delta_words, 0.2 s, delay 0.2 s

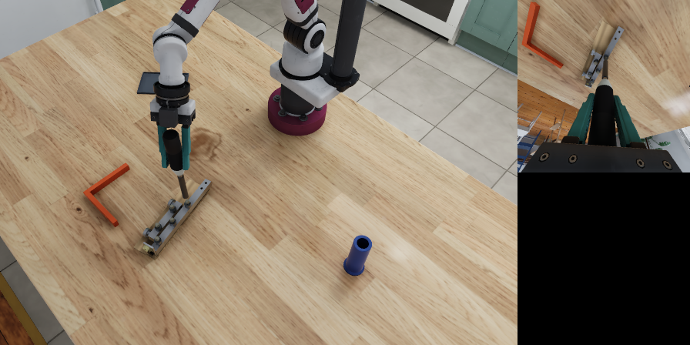R -179 731 572, -5 92 -40, 99 0 -13, 34. Camera 940, 0 80 60, 100 0 0

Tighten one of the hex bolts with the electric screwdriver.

R right 1 down 15 tipaway 0 close 14
